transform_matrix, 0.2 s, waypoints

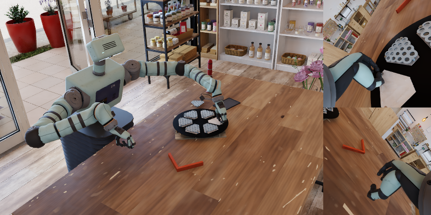R 504 -259 147, 0 0 -100, 98 18 0, 18, tips 14 18 91, 14 60 92, 5 36 62. L 683 303 40, -2 1 -100, -87 49 2, 0, tips 15 -29 90, 16 -47 92, 5 -37 62. Base. Camera 1402 -1101 1007, -55 68 -48, 80 59 -7
right matrix: -0.175 0.985 0.002 0.504 0.985 0.175 0.001 -0.259 0.001 0.002 -1.000 0.147; gripper: 0.018; thumb: 0.014 0.018 0.091; index: 0.014 0.060 0.092; middle: 0.005 0.036 0.062
left matrix: -0.488 -0.873 -0.019 0.683 -0.873 0.488 0.010 0.303 0.001 0.021 -1.000 0.040; gripper: 0.000; thumb: 0.015 -0.029 0.090; index: 0.016 -0.047 0.092; middle: 0.005 -0.037 0.062
base: 0.000 0.000 0.000

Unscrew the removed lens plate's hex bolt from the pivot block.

right matrix: -0.175 0.985 0.002 0.504 0.985 0.175 0.002 -0.260 0.002 0.002 -1.000 0.147; thumb: 0.013 0.018 0.091; middle: 0.005 0.036 0.063
left matrix: -0.488 -0.873 -0.019 0.683 -0.873 0.488 0.010 0.303 0.001 0.022 -1.000 0.040; thumb: 0.015 -0.033 0.090; index: 0.015 -0.047 0.092; middle: 0.005 -0.037 0.061
